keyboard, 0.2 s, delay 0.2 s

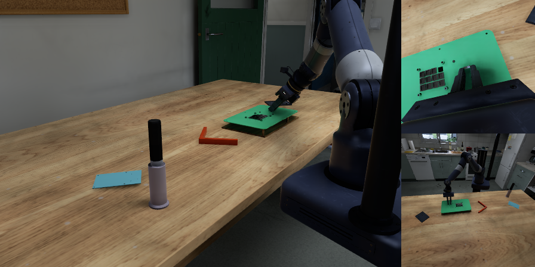R 298 366 1381, -51 77 39, 61 0 79, 16. Base. Camera 417, 0 33 95, 100 1 0

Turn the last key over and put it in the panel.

> s1 x2
